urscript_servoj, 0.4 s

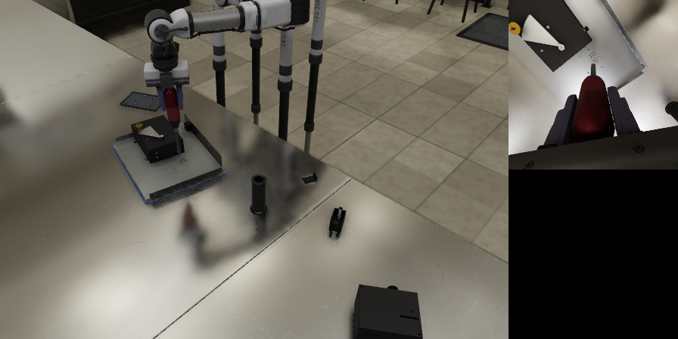R joints -70 97 87 108 82 91 101, 695 127 224, -2 0 -100, -64 77 1, 36. Torso joints 677. Base. Camera 1429 884 856, -64 -42 -64, -55 83 0
servoj([-1.2204, 1.6880, 1.5261, 1.8900, 1.4337, 1.5931, 1.7704])
rq_move(172)
set_torso([0.677])
set_base([0.000, 0.000, 0.0000])

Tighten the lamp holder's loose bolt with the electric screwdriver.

servoj([-1.2204, 1.6799, 1.5370, 1.8922, 1.4449, 1.5849, 1.7692])
rq_move(255)
set_base([0.000, 0.000, -0.0001])
